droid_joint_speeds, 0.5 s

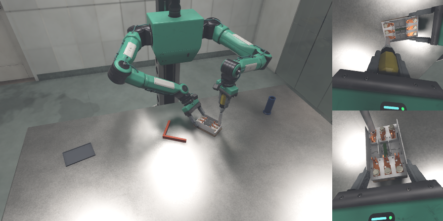R joints 90 23 -122 115 -161 49 -87, 561 20 27, 59 43 -68, 59 -81 0, 79. L joints 79 25 -69 89 80 -106 -13, 630 103 192, 0 -1 -100, -96 -28 0, 33. Torso joints 564. Base. Camera 1457 -415 943, -74 19 -65, 25 97 -1

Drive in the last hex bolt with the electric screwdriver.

[0.00, 0.00, 0.00, 0.00, 0.00, 0.00, 0.00, 0.37, -0.01, 0.00, 0.00, 0.00, -0.01, 0.01, 0.00, 1.00, 0.000, 0.000, 0.000, 0.000]
